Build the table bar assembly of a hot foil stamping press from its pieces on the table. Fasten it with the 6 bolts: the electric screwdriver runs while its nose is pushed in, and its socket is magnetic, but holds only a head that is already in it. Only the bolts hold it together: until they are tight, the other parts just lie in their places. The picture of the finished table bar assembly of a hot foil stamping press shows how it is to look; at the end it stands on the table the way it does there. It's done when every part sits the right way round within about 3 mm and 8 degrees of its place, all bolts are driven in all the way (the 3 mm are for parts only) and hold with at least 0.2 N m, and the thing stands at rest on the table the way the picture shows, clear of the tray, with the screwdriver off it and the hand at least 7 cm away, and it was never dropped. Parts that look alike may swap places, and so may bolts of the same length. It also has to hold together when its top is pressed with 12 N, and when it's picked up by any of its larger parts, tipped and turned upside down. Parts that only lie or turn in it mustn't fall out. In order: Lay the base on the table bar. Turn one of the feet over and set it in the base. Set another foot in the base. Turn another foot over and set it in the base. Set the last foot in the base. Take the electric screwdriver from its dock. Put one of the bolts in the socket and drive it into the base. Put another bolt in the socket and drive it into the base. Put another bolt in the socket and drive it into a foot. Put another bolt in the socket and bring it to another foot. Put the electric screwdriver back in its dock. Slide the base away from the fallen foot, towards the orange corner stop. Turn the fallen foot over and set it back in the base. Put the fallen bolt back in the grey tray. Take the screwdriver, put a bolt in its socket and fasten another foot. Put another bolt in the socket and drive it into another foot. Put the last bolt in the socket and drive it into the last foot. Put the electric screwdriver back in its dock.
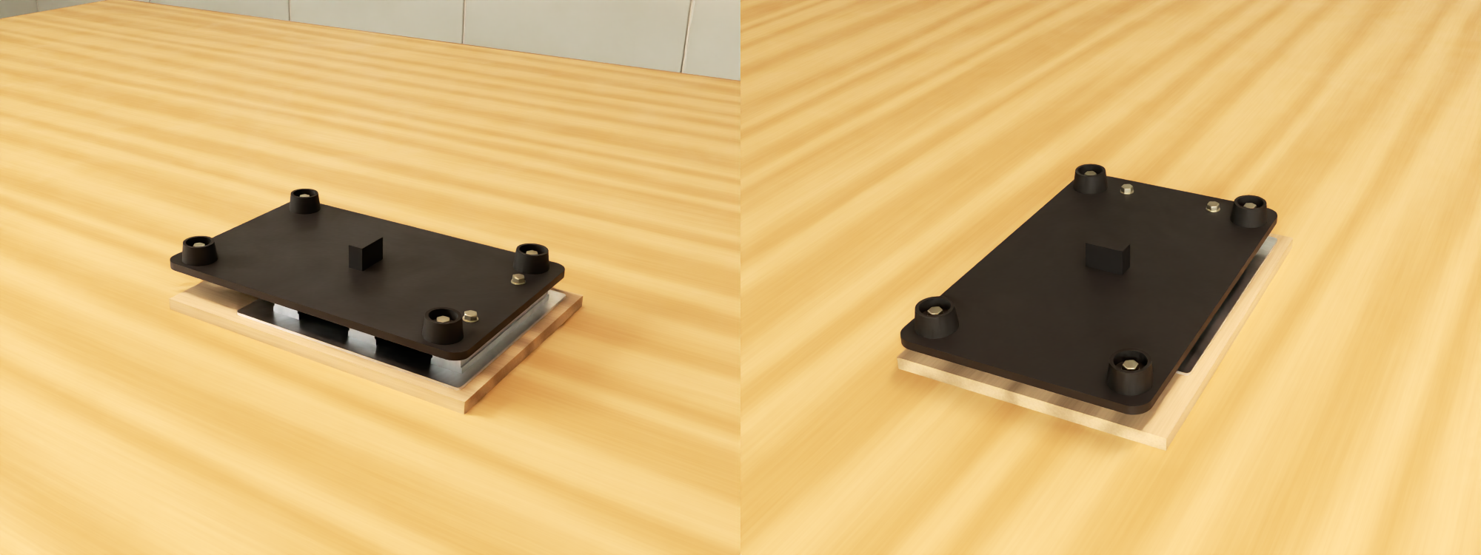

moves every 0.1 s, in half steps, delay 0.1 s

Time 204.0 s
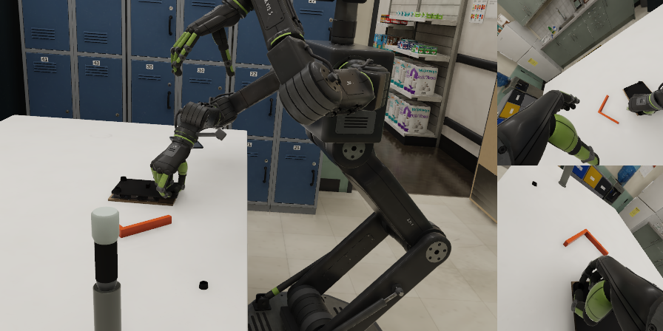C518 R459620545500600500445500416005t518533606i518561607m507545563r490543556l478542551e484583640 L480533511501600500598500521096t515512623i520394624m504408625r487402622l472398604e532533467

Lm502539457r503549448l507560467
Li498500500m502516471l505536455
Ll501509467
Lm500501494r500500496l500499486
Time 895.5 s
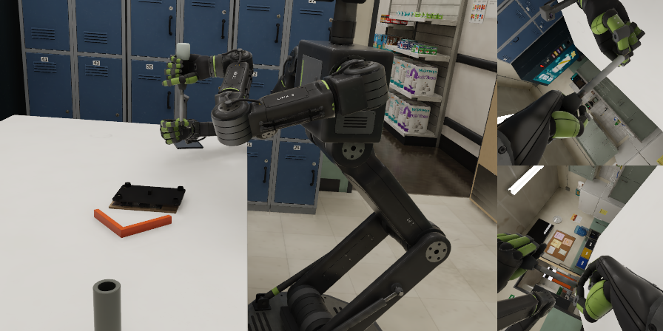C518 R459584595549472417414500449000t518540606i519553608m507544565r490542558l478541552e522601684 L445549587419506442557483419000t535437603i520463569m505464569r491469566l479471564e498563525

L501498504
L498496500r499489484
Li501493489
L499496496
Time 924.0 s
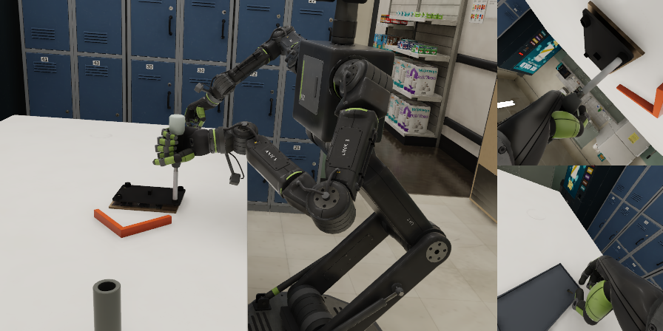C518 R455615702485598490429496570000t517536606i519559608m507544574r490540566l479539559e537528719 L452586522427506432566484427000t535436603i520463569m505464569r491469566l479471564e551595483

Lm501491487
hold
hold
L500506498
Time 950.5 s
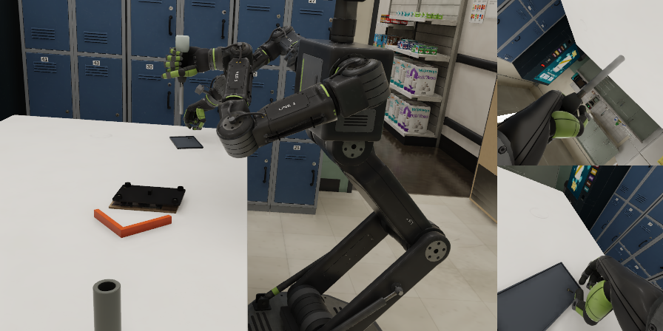C518 R454618702486598490425496566001t517535606i518559608m506544574r490540566l479539559e536529720 L444544586419506442557484419000t535436603i520463568m505464569r491469565l479471564e501572531

R493530493500496500500
R497524494 Li500493490m500491488
R501520496
hold
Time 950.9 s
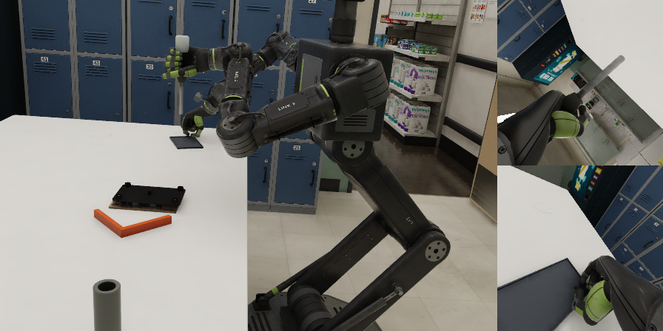C518 R453624702486598489424496565001t517535606i518559608m506544574r490540566l479539559e534532719 L444544586419506442556484419000t535436603i520463568m505464569r490469565l478471564e501572531

R502502498 Lr499489486
hold
Li501493490
hold
Lm501491488r500489485
R502498500
hold
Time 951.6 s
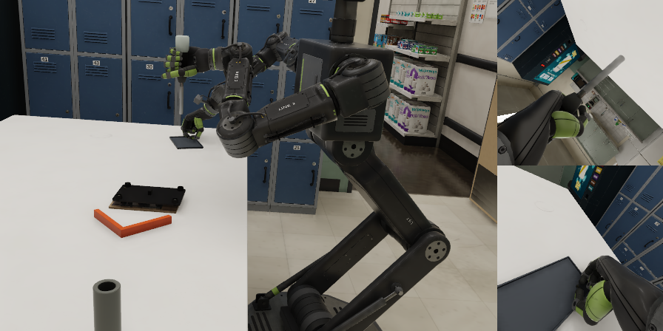C518 R453625701486598489424496565001t517535606i518559608m506544574r490540566l479539559e533534719 L444544586419506442557484419000t535436603i520463568m506464569r491469565l479471564e501572531

R502500500
hold
R504500499
Rt500501500i500499500 Li501493490m500491488
Rt500503499i500497499m500500498r500500498l500500499
Rm500500497r500500497l500500497
Rt500503499m500500497r500500497 Lr499489486
Ri500498499m500500497r500500497l500500498
Rm500500497r500500497l500500498
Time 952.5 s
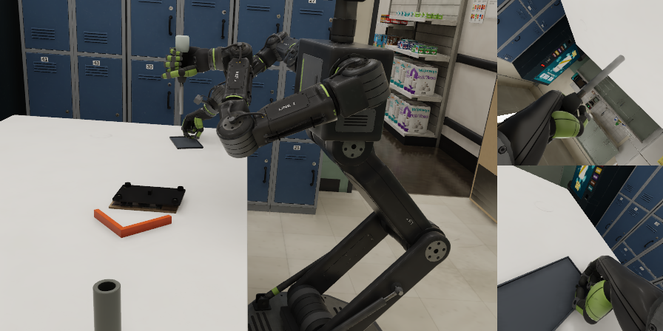C518 R453625702486598489424496565000t518538605i519557607m506544571r490540563l479540557e533533719 L444544586419506442557484419000t535436603i520463568m506464569r491469565l479471564e501572531

Ri500498499m500500497r500500497l500501498
Rt500501500m500500497r500501498l500501498 Lm499491488
Ri500498500m500500497r500501498l500501498
Rt500502499
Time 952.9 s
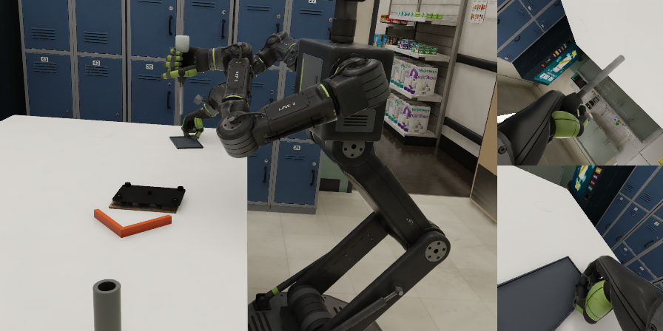C518 R453625702486598489424496565000t518539605i519555606m506544567r490541560l479541554e533533719 L444544586419506442557484419000t535436603i520463568m505464569r491469565l479471564e501572531

Rr500501499
Ri500499500
hold
hold
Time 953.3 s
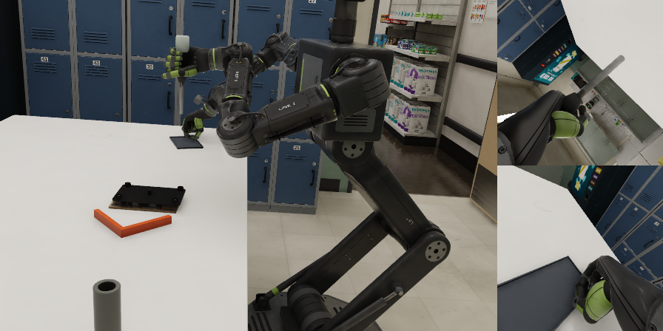C518 R453625702486598489424496565000t518539605i519554606m506544566r490542558l478541553e533533719 L444544586419506442557484419000t535436603i520463568m505464569r491469565l479471564e501572531

Lm500491488r498489486
hold
Rt500502500i500498500
R502494498r500501499
R502486498m500501499
R500474500t500503499l500500499 Li502493490
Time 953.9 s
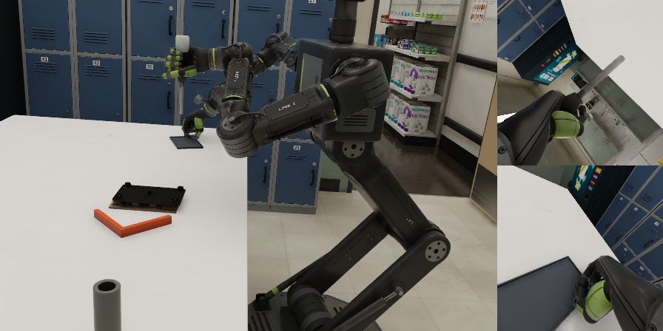C518 R453625702486598489424496565000t518540605i519553607m506544565r490542558l478541553e534533719 L444544586419506442557484419000t535436603i520463568m505464569r490469565l479471564e501572531

R500466500i500498499 Lr499489485
R496466488 Lm501491488
R502504500
Rt500502499
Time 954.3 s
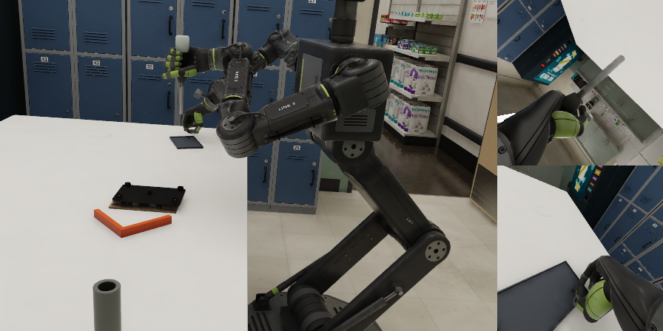C518 R452619701486598489424496565000t518541605i519553607m506545565r490543558l478541552e535531720 L444544586419506442557484419000t535436603i520463568m505464569r491469565l479471564e501572531

hold
Li501492490r499489486
hold
Lm500491488
R501486492
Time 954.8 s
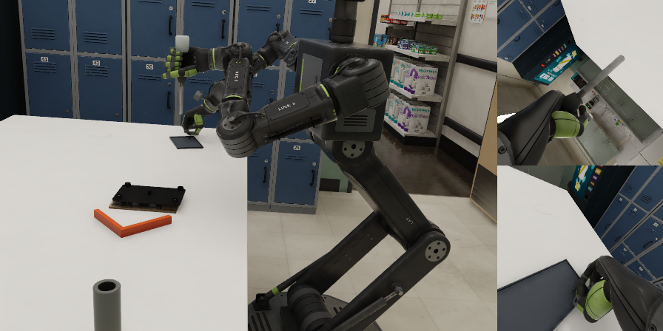C518 R453622702486598489424496565000t517541605i519553607m506545564r490543558l478541552e535532720 L444544586419506442557484419000t535436603i520463568m506464569r491469565l479471564e501572531

R499466480 Li501493490
R493460467
R484472456
R477486449 Lm499491488
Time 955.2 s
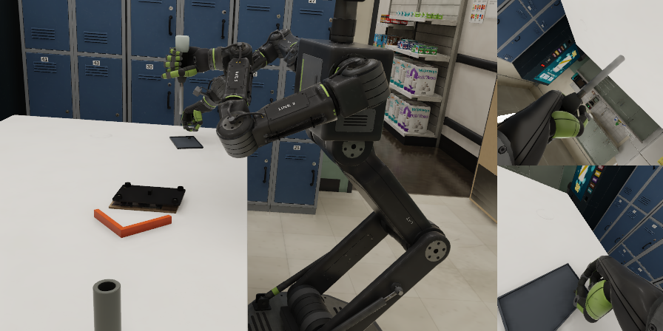C518 R451616697486598489424496565000t517541605i519553607m506545564r490543558l478541552e534532719 L444544586419506442557484419000t535436603i520463568m506464569r491469565l479471564e501572531

R473492449
R472494447 Lr500489485
R472494443 Li500493490
R474494443
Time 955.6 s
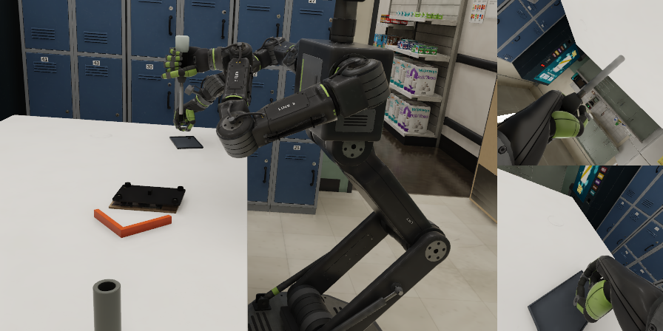C518 R446615687486598489424496565000t517541605i519553607m506545564r490543558l478541552e529539718 L444544586419506442557484419000t535436603i520463568m505464569r491469565l479471564e501572531

R474494445
R477496453
R483496466 Lm500491488
R491496479
